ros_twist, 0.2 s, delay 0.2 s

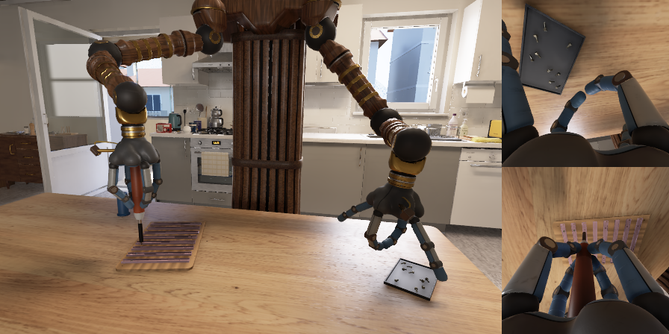R 691 -227 153, 0 2 -100, -83 56 1, 22, tips 0 -24 177, 20 -1 178, 2 17 178, -20 3 177. L 609 431 50, -4 -13 -99, 68 -73 7, 5, tips 0 12 163, 146 0 157, 0 -12 163, -146 0 157. Base. Camera 1362 241 408, -96 -21 -20, -22 98 1

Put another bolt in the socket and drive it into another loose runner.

right_twist: {linear: {x: 0.000, y: 0.000, z: 0.000}, angular: {x: 0.00, y: 0.00, z: 0.00}}
right_gripper: {position: 0.007}
right_thumb: {thumb_x: 0.000, thumb_y: 0.000, thumb_z: 0.000}
right_index: {index_x: 0.000, index_y: 0.000, index_z: 0.000}
right_middle: {middle_x: 0.000, middle_y: 0.000, middle_z: 0.000}
right_ring: {ring_x: 0.000, ring_y: 0.000, ring_z: 0.000}
left_twist: {linear: {x: -0.008, y: 0.100, z: -0.028}, angular: {x: 0.21, y: -0.01, z: 0.62}}
left_gripper: {position: 0.005}
left_thumb: {thumb_x: 0.000, thumb_y: 0.000, thumb_z: 0.000}
left_index: {index_x: 0.000, index_y: 0.000, index_z: 0.000}
left_middle: {middle_x: 0.000, middle_y: 0.000, middle_z: 0.000}
left_ring: {ring_x: 0.000, ring_y: 0.000, ring_z: 0.000}
cmd_vel: {linear: {x: 0.000, y: 0.000}, angular: {z: 0.00}}
